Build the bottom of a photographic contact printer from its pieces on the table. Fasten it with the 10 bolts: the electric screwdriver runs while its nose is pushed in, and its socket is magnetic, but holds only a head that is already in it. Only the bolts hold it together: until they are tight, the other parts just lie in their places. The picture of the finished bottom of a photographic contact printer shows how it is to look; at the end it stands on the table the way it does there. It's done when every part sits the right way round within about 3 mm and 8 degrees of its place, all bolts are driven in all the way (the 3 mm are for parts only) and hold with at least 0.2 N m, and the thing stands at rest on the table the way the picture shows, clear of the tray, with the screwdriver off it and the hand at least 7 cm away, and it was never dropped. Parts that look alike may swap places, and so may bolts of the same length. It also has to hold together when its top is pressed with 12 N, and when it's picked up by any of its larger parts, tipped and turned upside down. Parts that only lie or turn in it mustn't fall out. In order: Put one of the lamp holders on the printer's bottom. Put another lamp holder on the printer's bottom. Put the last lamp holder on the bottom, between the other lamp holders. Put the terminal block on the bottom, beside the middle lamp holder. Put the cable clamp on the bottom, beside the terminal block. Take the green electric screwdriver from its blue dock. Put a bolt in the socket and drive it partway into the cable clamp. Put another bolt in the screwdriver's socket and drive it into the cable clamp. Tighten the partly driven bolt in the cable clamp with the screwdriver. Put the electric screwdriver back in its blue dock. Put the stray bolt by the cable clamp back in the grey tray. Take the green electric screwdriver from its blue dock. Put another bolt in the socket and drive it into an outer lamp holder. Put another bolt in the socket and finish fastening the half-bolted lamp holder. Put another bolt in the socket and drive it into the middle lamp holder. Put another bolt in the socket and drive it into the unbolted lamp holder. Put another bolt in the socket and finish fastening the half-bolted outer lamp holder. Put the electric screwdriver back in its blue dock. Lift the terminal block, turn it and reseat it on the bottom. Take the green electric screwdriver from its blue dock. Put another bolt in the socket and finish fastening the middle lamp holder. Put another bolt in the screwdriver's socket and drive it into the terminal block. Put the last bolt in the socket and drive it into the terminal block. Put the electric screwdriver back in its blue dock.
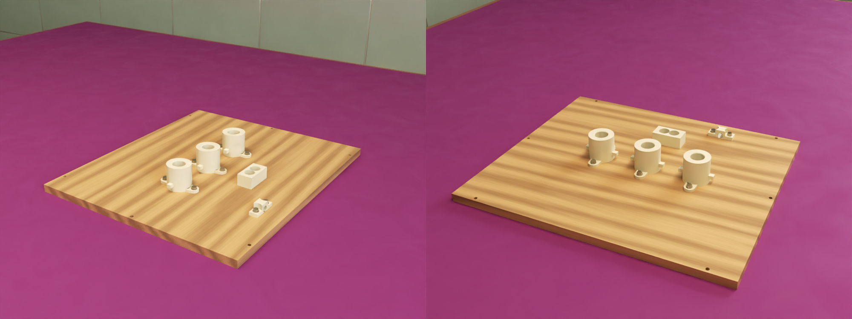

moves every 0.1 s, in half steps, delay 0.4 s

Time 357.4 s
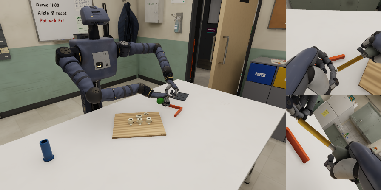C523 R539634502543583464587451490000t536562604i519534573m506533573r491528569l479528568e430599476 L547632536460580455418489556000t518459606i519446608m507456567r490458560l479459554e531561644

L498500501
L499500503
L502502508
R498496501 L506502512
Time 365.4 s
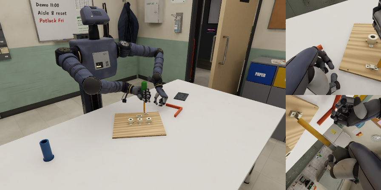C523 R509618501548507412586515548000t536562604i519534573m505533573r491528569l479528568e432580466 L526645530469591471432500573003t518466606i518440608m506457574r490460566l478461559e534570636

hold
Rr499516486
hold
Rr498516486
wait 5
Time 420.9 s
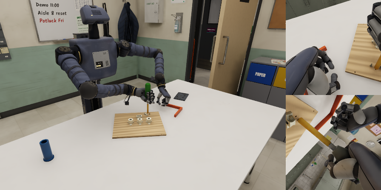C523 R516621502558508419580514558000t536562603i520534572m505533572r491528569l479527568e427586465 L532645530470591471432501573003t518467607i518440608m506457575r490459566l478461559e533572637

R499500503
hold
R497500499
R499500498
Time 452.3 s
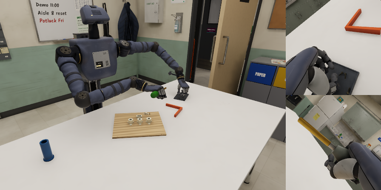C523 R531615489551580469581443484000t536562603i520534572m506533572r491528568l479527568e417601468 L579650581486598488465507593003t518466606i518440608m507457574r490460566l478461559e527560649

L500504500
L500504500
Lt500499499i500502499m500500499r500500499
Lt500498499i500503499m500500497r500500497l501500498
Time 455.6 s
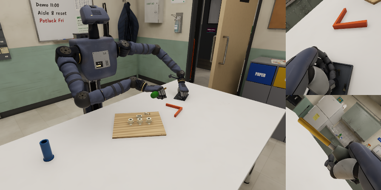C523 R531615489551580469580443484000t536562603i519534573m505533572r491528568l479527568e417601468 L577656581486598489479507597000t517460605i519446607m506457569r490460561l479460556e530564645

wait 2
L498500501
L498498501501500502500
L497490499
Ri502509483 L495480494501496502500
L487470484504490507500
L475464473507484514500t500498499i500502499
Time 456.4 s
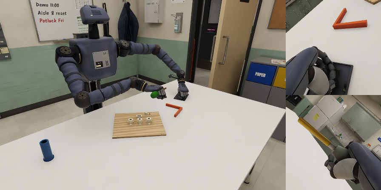C523 R531615489551580469580443484000t536562603i519534573m505533572r491528568l479527568e417601468 L577656581485598489479507597000t517460605i519446607m506456567r490459560l478459554e530564645

L463462459508476520500
L455464444510468524500
L449466432509462527500t501498499
L450466425508458528500
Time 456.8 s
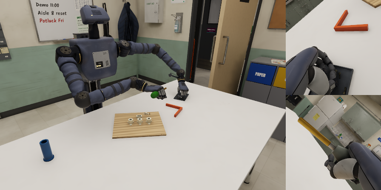C523 R531615489551580469580443484000t536562603i520534572m505533572r491528568l479527568e417601468 L576652579483598490475505597000t517460606i519447607m506456567r490459560l478459554e529562647

L452466421502458526500
L454464420496458522500
L452466421489458522500
L450468425485462519500
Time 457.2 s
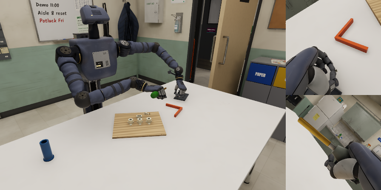C523 R531615489551580469580443484000t536562603i520534572m505533572r491528568l479527568e417601468 L566645568469595492455493589000t517460605i519447607m506456566r490459560l478459554e528560648

L454472434484468517500
L462478445485474515500
L473486460488480511500
L482492473491488509500
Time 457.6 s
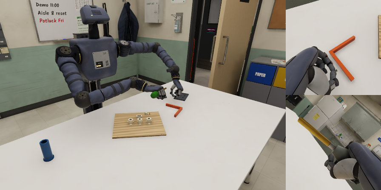C523 R531615489551580469580443484000t536562603i520534572m505533572r491528568l479527568e417601468 L556637551457588479432484572000t518460606i519447607m506456566r490459560l478459554e530560646

L490496489496494505500i500501500
L496498497
hold
Lt500497499i500502499
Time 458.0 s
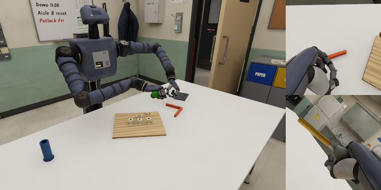C523 R531615489551580469580443484000t536562603i520534572m505533572r491528568l479527568e417601468 L548632538455580462421484559000t518460606i519447607m506456566r490459560l478459554e531561644

hold
hold
hold
hold
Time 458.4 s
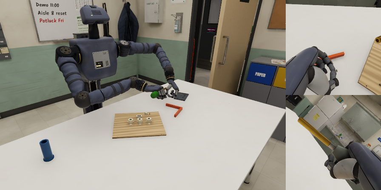C523 R531615489551580469580443484000t536562603i520534572m505533572r491528568l479527568e417601468 L547632537454579459420483557000t518460606i519447608m506456566r490459560l478459554e531561644

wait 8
Lt500497498
Rr497516487
hold
hold
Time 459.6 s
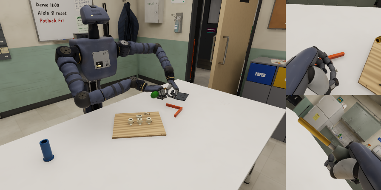C523 R531615489551580469580443484000t536562603i520534572m505533572r491528568l479527568e417601468 L547632537454579459420483558000t518459606i519447608m506456566r490459560l478459554e531561644

R499500503498500501500 L497500499
R500504509495502503500r498516486 L496498497
R505510518492504506500i501509484 L495498496
R508516529487506509500
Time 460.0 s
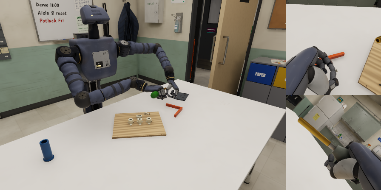C523 R531615489551580469580443484000t536562603i520534573m505533572r491528569l479527568e417601468 L547632537454579459420483558000t517459606i519447608m506456566r490459560l478459554e531561644

R510522537480508510500
R511524544479510511500
R512522541482508509500e544498540
R511518535487506509500e537490528
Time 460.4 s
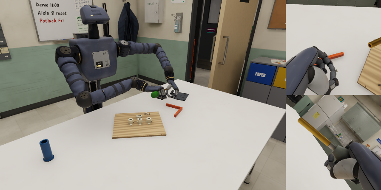C523 R532617491548580464582444485000t536562603i519534573m505533572r491528568l479527568e418602470 L546632536454579459420483557000t517459606i519447608m506456566r490459560l478459554e531561643

R507512521492504506500e529486517
R503504514495502503500e519486506
R500500509
hold
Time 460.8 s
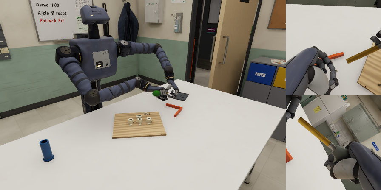C523 R534622499541577451584448488000t536562603i519534573m505533572r491528568l479527568e427603478 L546632536454579459420483557000t517459606i519447608m506456566r490459560l478459554e531561643

Rm500512483r498516486
hold
hold
hold
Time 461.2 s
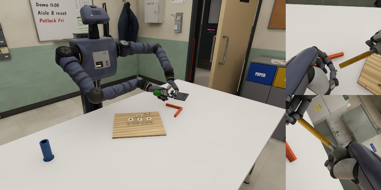C523 R535624502539576447585449489000t536562603i519534573m505533572r491528568l479527568e431601480 L546632536454579459420483558000t517459606i519447608m506456566r490459560l478459554e531562643

Li500502500
hold
hold
Ri502509483
Li501502498
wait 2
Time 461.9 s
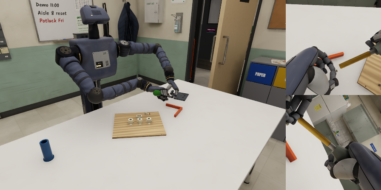C523 R535624502539576447585449489000t536562603i519534573m506533572r491528568l479527568e431601480 L546632536454579459420483558000t517459606i519447608m506456566r490459560l478459554e531562643

Li500503498
hold
hold
Lt501499500
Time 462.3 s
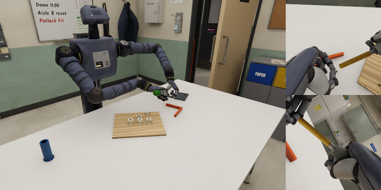C523 R535624502539576447585449488000t536562603i520534572m506533572r491528568l479527568e431601480 L546632536454579459420483557000t517458605i519446609m506456566r490459560l478459554e531562643

hold
hold
hold
hold
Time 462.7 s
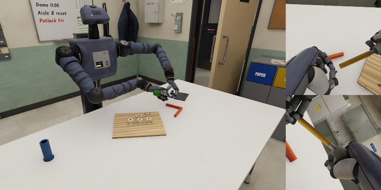C523 R535624502539576447585449488000t536562603i520534572m506533572r491528568l479527568e431601480 L546632536454579459420483557000t517458604i519446609m506456566r490459560l478459554e531562643

hold
Rr498516487
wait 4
Rr498516486
hold
Lt500500501
hold
hold
Li501504497
Lt501498499
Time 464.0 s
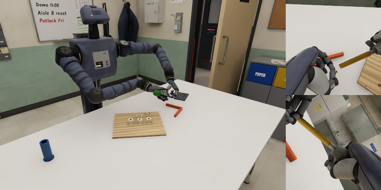C523 R535624502539576447585449488000t536562603i520534572m506533572r491528568l479527568e431601480 L546632536454579459420483558000t517458604i519446609m506456566r490459560l478459554e531562643

R501504497504498503500
R503514494507494505500 Li500503499
R507524492511490508500e495494487
R512530492514488509500
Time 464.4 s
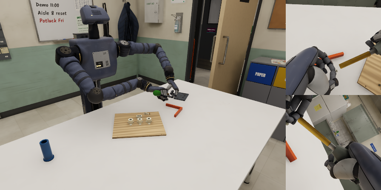C523 R535624502539576447585449488000t536562603i520534572m506533572r491528568l479527568e431601480 L546632536454579459420483558000t517460606i519447608m506456566r490459560l478459554e531562643

R511526494513490507500
R507516501507494505500
R503506505504496503500m499512483
R501500506
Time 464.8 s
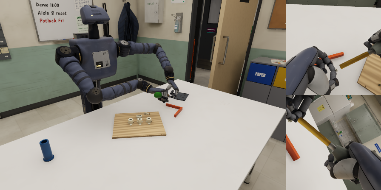C523 R536627501538579452587452490000t536562603i520534572m506533572r491528568l479527568e430601479 L546632536454579459420483558000t518460606i519447608m506456566r490459560l478459554e531562643

R498498505
hold
hold
Lt500497498
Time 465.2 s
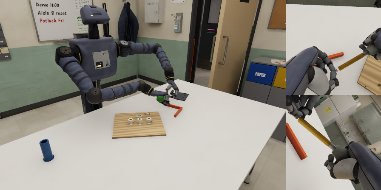C523 R538632501537583459589456492000t536562603i520534572m505533572r491528568l479527568e430600478 L546632536454579459420483558000t518460606i519447608m506456566r490459560l478459554e531562643

R500498500m500512483 Li500502499
hold
Ri501509484
hold
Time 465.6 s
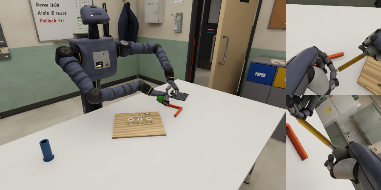C523 R538632501538583459589456492000t536562603i520534572m505533572r491528568l479527568e430601479 L546632536454579459420483558000t518460606i519447608m506456566r490459560l478459554e531562643

hold
hold
hold
hold
Rl499511479
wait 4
R500498500
R500500500
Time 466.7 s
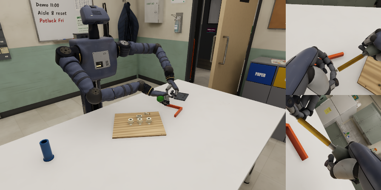C523 R538632501538583459589456492000t536562603i519534573m505533572r491528568l479527568e430601479 L546632536454579459420483558000t518460606i519447608m506456566r490459560l478459554e531562643

R500498500
Rl500511478
hold
hold
hold
Ri502509483
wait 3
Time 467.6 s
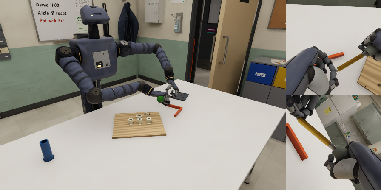C523 R538632501538583459589456492000t536562603i520534572m505533572r491528568l479527568e430601479 L546632536454579459420483558000t518460606i519447608m506456566r490459560l478459554e531562643

hold
Lt500496498
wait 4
R499500503
R503500505
R502500508
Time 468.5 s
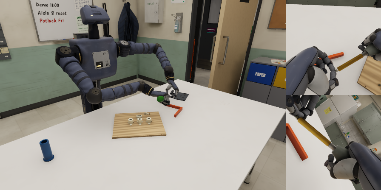C523 R538632501538583459589456492000t536562603i520534572m505533572r491528568l479527568e430601479 L546632536454579459420483558000t517460606i519447608m506456566r490459560l478459554e531562643

R501500506
Rl499511478 Li500502499
hold
hold
L499500503
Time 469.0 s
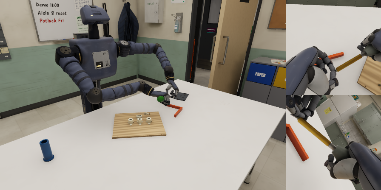C523 R539632502538583459589456492000t536562603i520534572m505533572r491528568l479527568e430601480 L546632536454579459420483557000t517459606i519447608m506456566r490459560l478459554e531562643

L501502506
L503504510502500499500
L506504515
L507504517
